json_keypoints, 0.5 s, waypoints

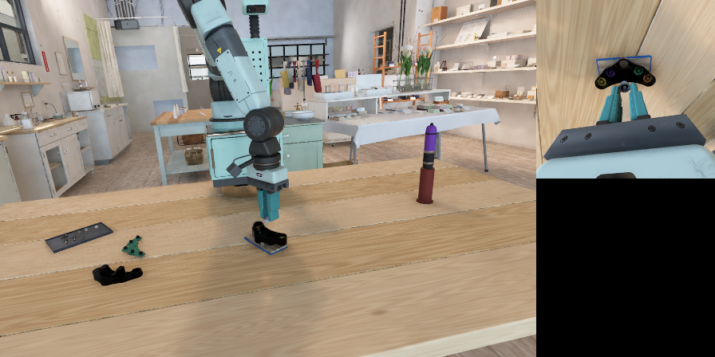R 422 3 74, -1 0 -100, -84 -54 1, 18. Camera 1149 -133 392, -94 18 -29, 20 98 -6
{"arm": {"points": [423.6, 3.0, 193.5, 437.8, 13.6, 73.3, 405.9, -7.0, 73.8]}}

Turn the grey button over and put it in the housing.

{"arm": {"points": [431.9, -19.8, 180.6, 446.8, -11.1, 60.6, 417.0, -30.2, 60.7]}}
